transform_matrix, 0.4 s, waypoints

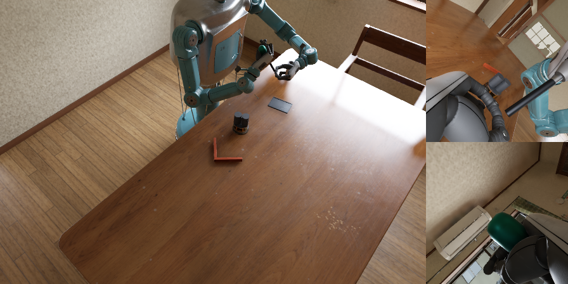R 349 7 1127, -59 66 47, 80 40 44, 0, tips 10 52 118, 20 35 117, 6 40 75. L 405 55 936, -80 -59 -13, -60 76 25, 0, tips 18 -42 105, 20 -51 106, 7 -45 63. Base. Camera 1017 -1137 2031, -40 47 -79, 76 65 1
right matrix: -0.105 0.804 -0.585 0.349 -0.631 0.401 0.664 0.007 0.768 0.439 0.466 1.127; gripper: 0.000; thumb: 0.010 0.052 0.118; index: 0.020 0.035 0.117; middle: 0.006 0.040 0.075
left matrix: 0.052 -0.599 -0.799 0.405 -0.275 0.761 -0.588 0.055 0.960 0.251 -0.125 0.936; gripper: 0.000; thumb: 0.018 -0.042 0.105; index: 0.020 -0.051 0.106; middle: 0.007 -0.045 0.063
base: 0.000 0.000 0.000

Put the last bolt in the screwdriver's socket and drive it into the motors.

right matrix: -0.108 0.802 -0.587 0.349 -0.630 0.402 0.665 0.007 0.769 0.442 0.462 1.128; thumb: 0.020 0.072 0.107; index: 0.023 0.024 0.109; middle: 0.007 0.040 0.071
left matrix: 0.059 -0.597 -0.800 0.406 -0.260 0.764 -0.590 0.054 0.964 0.243 -0.111 0.936; thumb: 0.019 -0.046 0.103; index: 0.020 -0.047 0.104
